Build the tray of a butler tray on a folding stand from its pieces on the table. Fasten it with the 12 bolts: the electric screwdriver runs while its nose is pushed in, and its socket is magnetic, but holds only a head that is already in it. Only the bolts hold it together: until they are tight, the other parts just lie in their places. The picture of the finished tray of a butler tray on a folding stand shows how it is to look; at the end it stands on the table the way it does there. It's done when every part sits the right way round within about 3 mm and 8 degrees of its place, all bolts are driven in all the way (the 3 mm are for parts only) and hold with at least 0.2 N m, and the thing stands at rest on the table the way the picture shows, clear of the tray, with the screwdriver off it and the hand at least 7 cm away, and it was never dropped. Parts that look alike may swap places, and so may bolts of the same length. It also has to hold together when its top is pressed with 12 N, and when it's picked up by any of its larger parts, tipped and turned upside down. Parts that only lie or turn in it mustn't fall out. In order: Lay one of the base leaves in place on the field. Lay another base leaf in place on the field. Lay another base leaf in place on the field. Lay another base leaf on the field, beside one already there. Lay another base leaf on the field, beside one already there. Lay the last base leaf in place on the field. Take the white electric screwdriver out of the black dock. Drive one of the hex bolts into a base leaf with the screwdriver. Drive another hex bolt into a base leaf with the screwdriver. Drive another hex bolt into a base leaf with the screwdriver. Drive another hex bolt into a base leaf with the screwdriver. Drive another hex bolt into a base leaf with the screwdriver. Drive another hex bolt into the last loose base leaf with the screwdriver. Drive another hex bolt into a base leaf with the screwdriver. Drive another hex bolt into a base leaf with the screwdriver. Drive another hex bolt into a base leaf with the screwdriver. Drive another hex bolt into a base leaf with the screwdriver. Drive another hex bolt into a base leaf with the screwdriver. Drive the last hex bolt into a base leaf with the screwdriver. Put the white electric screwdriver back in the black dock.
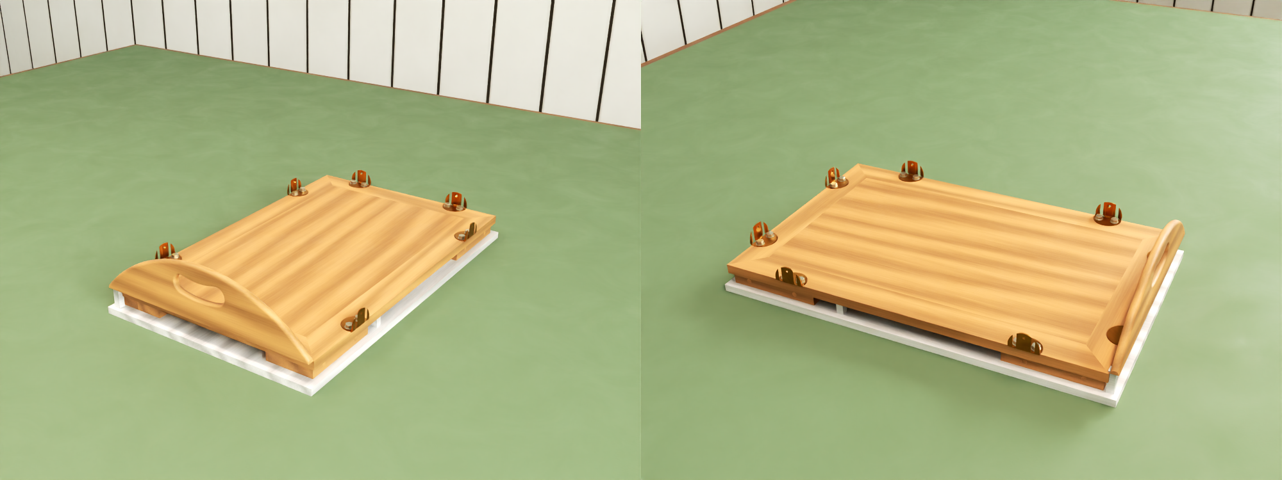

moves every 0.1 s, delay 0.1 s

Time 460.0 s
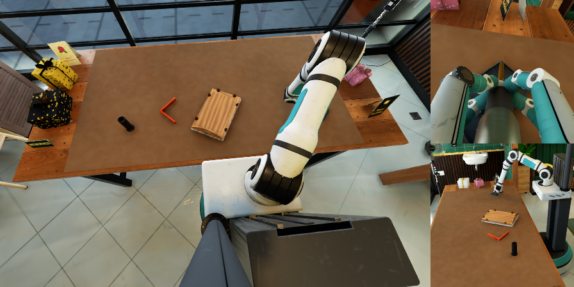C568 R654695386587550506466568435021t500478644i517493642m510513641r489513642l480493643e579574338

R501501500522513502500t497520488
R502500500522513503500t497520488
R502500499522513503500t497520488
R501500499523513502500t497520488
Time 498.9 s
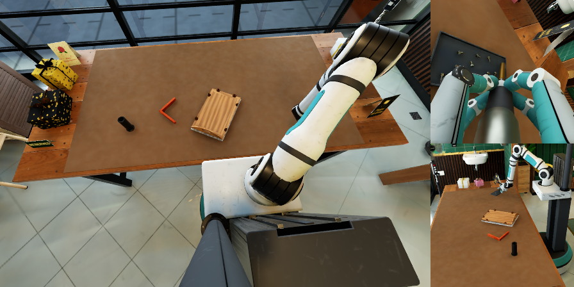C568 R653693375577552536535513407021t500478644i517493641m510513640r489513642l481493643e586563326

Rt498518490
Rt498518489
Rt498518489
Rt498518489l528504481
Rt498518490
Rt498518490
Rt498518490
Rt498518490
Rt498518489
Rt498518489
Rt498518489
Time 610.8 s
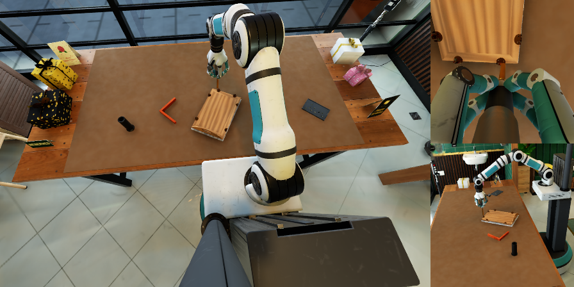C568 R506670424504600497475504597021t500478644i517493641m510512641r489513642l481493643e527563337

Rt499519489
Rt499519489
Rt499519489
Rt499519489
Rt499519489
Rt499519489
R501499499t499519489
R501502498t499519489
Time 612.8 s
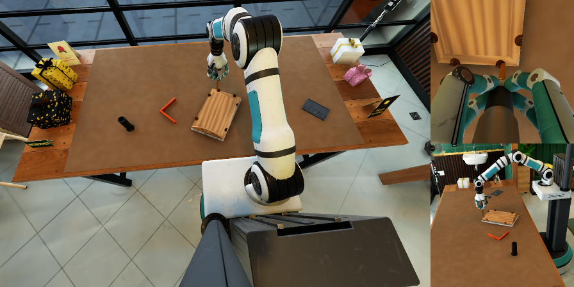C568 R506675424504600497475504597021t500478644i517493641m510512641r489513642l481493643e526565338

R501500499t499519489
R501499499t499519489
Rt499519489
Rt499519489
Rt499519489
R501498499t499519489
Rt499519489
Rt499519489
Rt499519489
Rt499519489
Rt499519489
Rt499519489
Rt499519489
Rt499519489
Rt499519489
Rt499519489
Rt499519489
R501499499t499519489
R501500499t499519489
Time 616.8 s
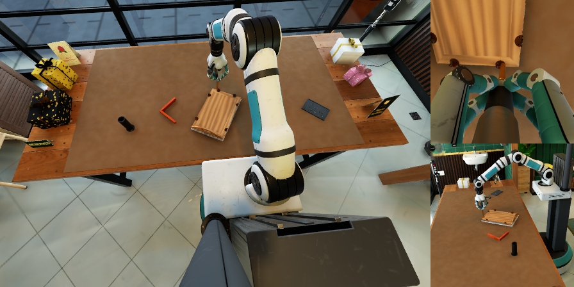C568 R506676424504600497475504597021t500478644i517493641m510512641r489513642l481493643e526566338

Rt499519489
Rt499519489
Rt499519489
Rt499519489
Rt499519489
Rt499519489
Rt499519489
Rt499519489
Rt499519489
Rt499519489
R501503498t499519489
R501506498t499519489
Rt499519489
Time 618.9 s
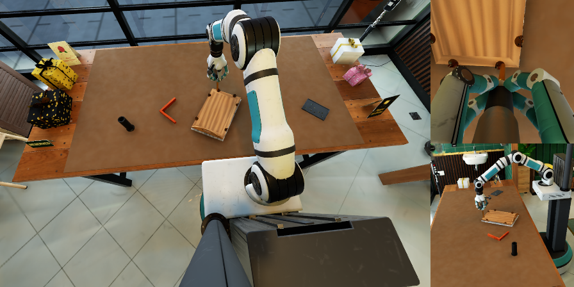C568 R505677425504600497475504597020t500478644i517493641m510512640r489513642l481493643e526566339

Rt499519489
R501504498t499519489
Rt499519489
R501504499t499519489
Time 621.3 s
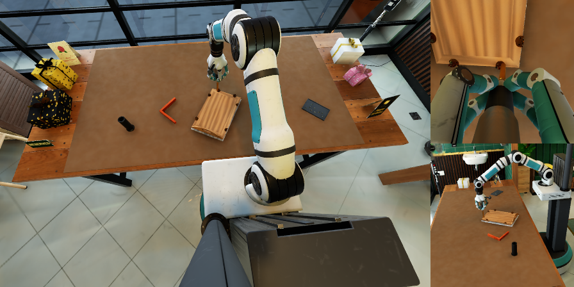C568 R506677424504600497475504597021t500478644i517493641m510512640r490514641l481494643e526566339

Rt499519489i478508486
Rt499519489
Rt499519489
Rt499519489r510479484
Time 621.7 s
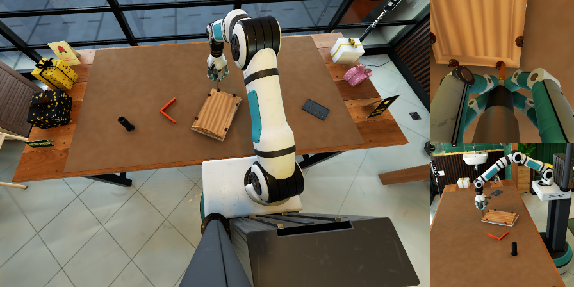C568 R506677424504600497475504597021t500478644i517493641m510512640r490514641l481494643e526566339

Rt499519489
Rt499519489
Rt499519489
Rt499519488
Rt499519488
Rt499519489
Rt499519489
Rt499519489
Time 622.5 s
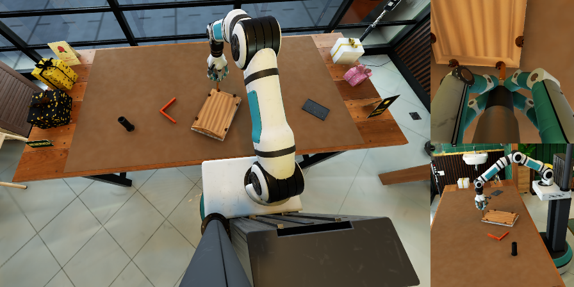C568 R506677424504600497475504597021t500478644i517493641m510512640r490513641l481493643e526566339

R501500498t499519488i478508485
R499500494506500497500t499519488
R496499487512500494500
R494499484515500493500t499519488r510479484
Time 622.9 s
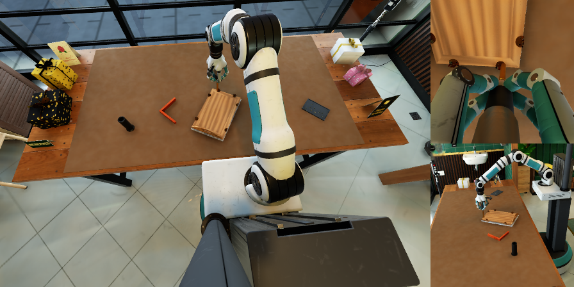C568 R504677421509599508475494597021t500478644i517493641m510512640r490513641l481493643e525561335

R494500484515500493500
R495501485515500493500l527502482
R495503485515500493500
R495504485515500494500t499519488
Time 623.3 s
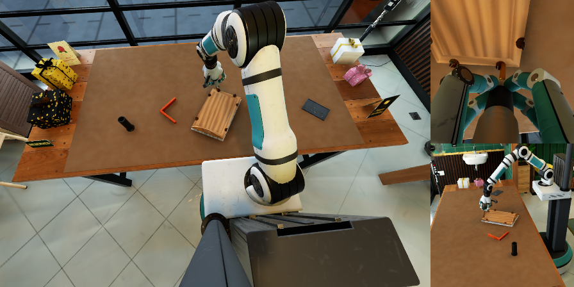C568 R502678416518595527474478594021t500478644i518494641m510512640r490513641l481493643e521553326

R496504486515500494500t499519488
R497502491510500495500t499519488
R499498497t499520488
R501495500t499520488
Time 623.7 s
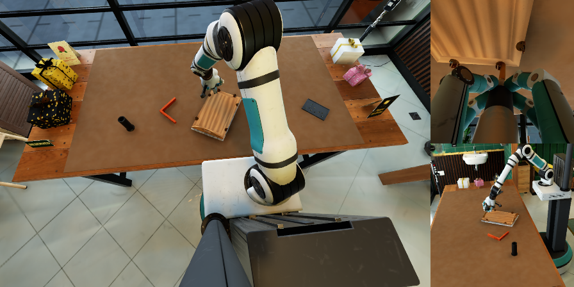C568 R501679413523588540472467590021t500478644i518494641m510512640r489513641l481493643e518551323

R502493500t499520488
R501490497t499520488i478507485m487484486
R499486494t499520488
R499488495t499520488l527503482
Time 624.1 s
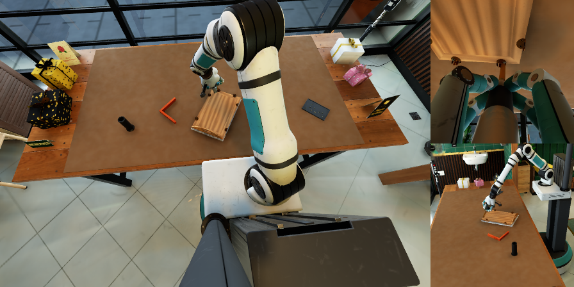C568 R500675411524588541472466590021t500478644i517494641m509512640r489513641l481493643e518549320

Rt499520488
Rt499520488
Rl527504482
Ri478506485r511480484
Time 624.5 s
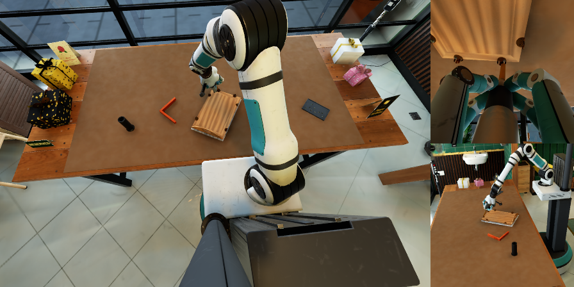C568 R500674411524588540472467590021t500478644i517494641m509512640r489513641l481493643e518548320

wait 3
Rm488484486
hold
Rt499520488
Rt499520488
Rt499520488
Rt499520488i477506485
Rt499520488
Rt499520488
Rt499520488
Rt499520488
Rt499520488
Rt499520488
Rt499520488
Rt499520488
Rt499520488l526505481
Rt499520488i477505484
Rt499520488
Rt499519488r512481484
Rl526505482
hold
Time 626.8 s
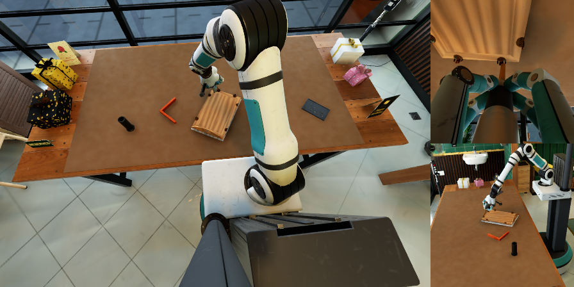C568 R500674411524588540472467590021t500478644i517493641m510512640r489513641l481493643e518548320

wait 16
Rr511481485
hold
hold
hold
hold
Rt499520488
Rt499520488
Rt499520488
Rt499519488
Rt499519488
Rt499520488
Rt499520488m489484486
Rt499520488
Rt499519488
Rt499519488
Rt499520488
R501497498t499520488m488484486
R507493497500501500500t499520488
R515488496500502500500t499520488
R528488496498504499500t499520488
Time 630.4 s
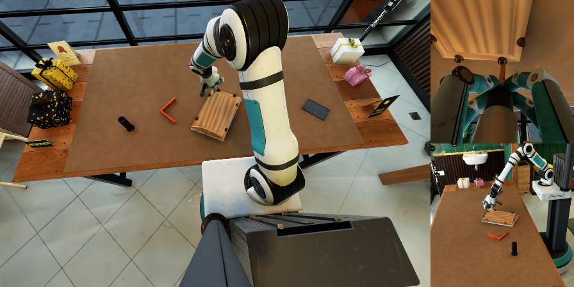C568 R502673411524588540472466590021t500478644i517493641m510512640r489513641l481493643e520546318

R540491496495506498500t499520488
R545494496494507498500t499520488
R546495496494508498500t499519488
R547495495493508498500t499519488
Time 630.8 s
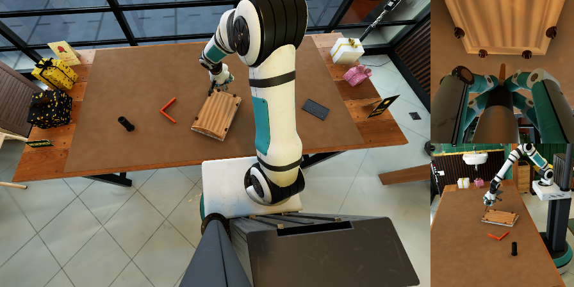C568 R521670409531590530481475595021t500478644i517493641m510512640r489513641l481493643e527544318

R549495495493508498500t499520488
R550497495494508499500t499520488
R550499495494509500500t499520488
R550499495494509500500t499519488
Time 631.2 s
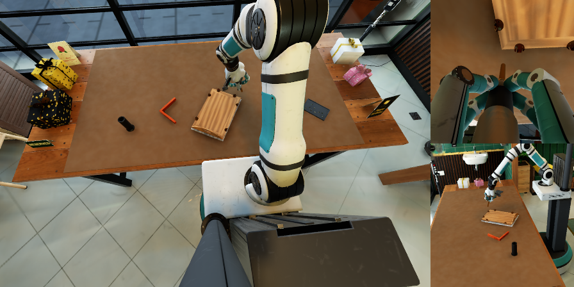C568 R540669407534592519491483598021t500478644i517493641m510512640r489513641l481493643e535544320

R550499496494509501500t499519488
R550499496495510502500t499520488
R551499497495510502500t499520488
R552499496495510502500t499519488i476505484
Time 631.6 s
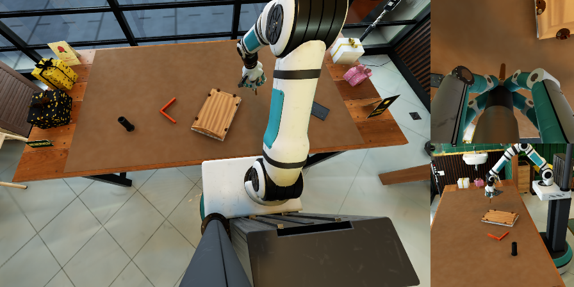C568 R562670405534594506506492599021t500478644i517493641m510512640r489513641l481493643e544545323

R553498495496510502500t499519488
R554497493497509503500t499519488
R555497491497509504500
R555497491497509504500
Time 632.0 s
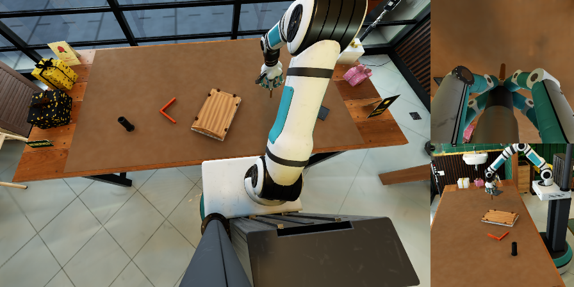C568 R585669402529596495521498598021t500478644i517493641m510512640r489513641l481493643e555548325

R553497492498509504500
R552496493499509504500
R552495492499509504500t499519489
R552496491500508504500t499519489
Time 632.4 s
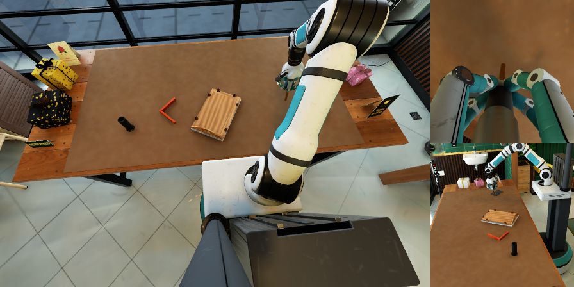C568 R611668398520597489536504593021t500478644i517493641m510512640r489513641l481493643e567552325

R552499489500508504500
R553498489501508504500
R554497490502507504500t499519488
R553496489502506504500t499519488
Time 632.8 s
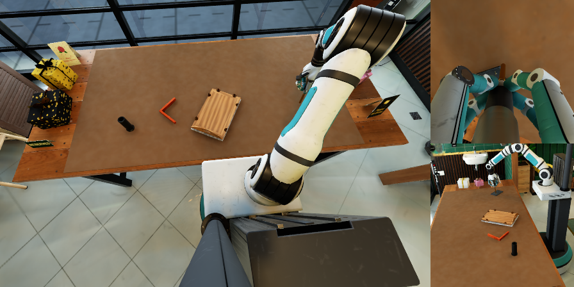C568 R631668394513598488545505589021t500478644i517493641m510512640r489513641l481493643e580557325

R552497487503506504500t499519488
R551498486503506504500t499519488
R550498486503506503500t499519489
R547502486504505503500t499519489
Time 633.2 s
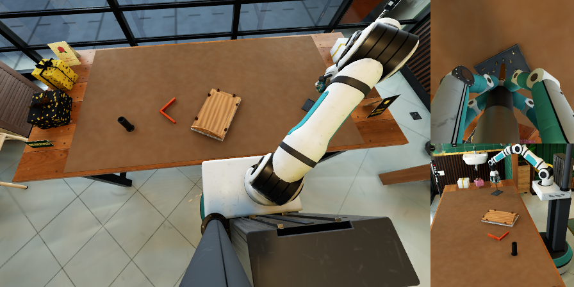C568 R653668389505599490553505585021t500478644i517493641m510512640r489513641l481493643e592565323

R543506485504504503500t499519489
R531510489
R517512494501501501500t499519488i476506483
R506512497t499519488
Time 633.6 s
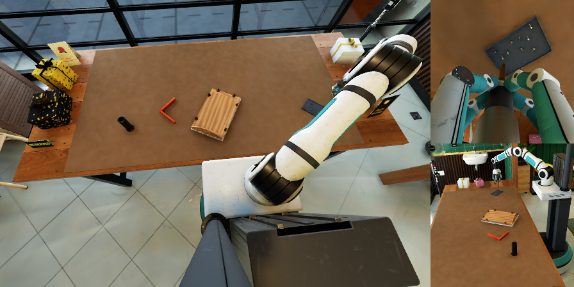C568 R670673384500600495557504582021t500478644i517493641m510512640r489513641l481493643e601574321

R501510497500501500500t499519489
R500505498t499519489
Rt499519489
R499498499l527504482
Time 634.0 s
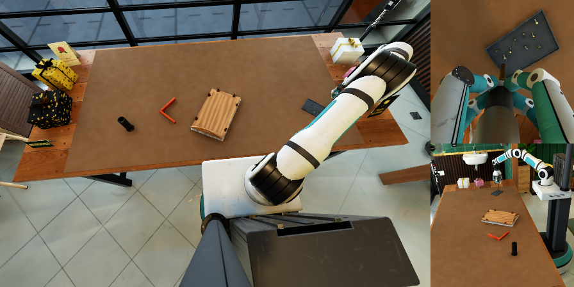C568 R671677384500600494558505582021t500478644i517493641m510512640r489513641l481493643e602576321

hold
Rt499519488
Rt499519488
Rt499519489
Rt499519489
Rt499519489
Rt499519488
Rt499519488
Rt499519489
Rt499519489
Rt499519489
Rt499519489
Rt499519489
Rt499519489
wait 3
Rr511482486
hold
hold
Rt499519489
Rt499519489
Rt499519489
Rt499519489
Rt499519489
Rt499519489
Rt499519489
Rt499519489
Rt499519489
Rt499519489
Rt499519489
Rt499519489
Rt499519489
Rt499519489
Rt499519489
Rt499519489
Rt499519489
Rt499519489
Rt499519489
Rt499519489
R498499499t499519489
R494501499t499519489
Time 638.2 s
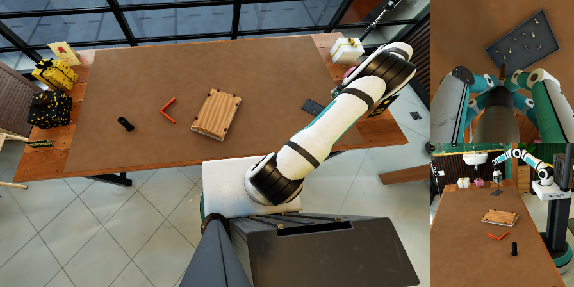C568 R670677384500600494558505582021t500478644i517493641m510512640r489513642l481493643e602576322

R491503498t499519489
R492505498t499519489m489483486
R495505498t499519489
R497504498500500501500t499519489
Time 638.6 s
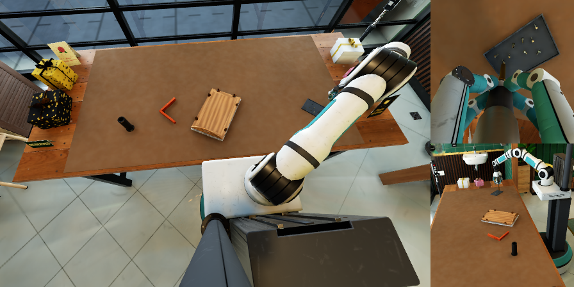C568 R668680383500600494558505582021t500478644i517493641m510512640r489513642l481493643e601575322

R498501499t499519489
R499500500t499519489
R498500500t499519489
Rt499519489
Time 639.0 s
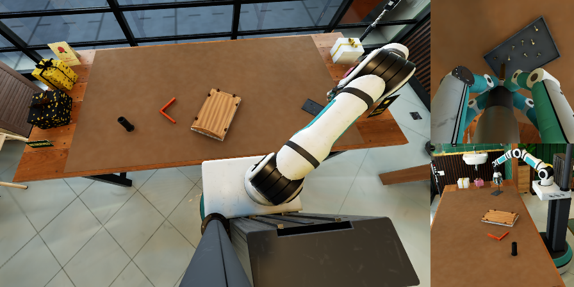C568 R667681384499600494557505582021t500478644i517493641m510512640r489513642l481493643e601576322

R499500499500496500500t499519489
R501500500500484500500t499519489
R502500501500473500500t499519489l526505482
R502500501500469500500t499519489
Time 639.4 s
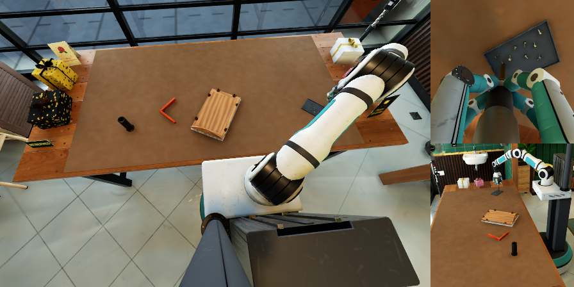C568 R668681384500600494538505592021t500478644i517493641m510512640r489513642l481493643e601576322

R501500500500469500500t499519489
R501500500501469500500t499519489
R501500501501469500500t499519489
R502500501500469499500t499519489m488484486
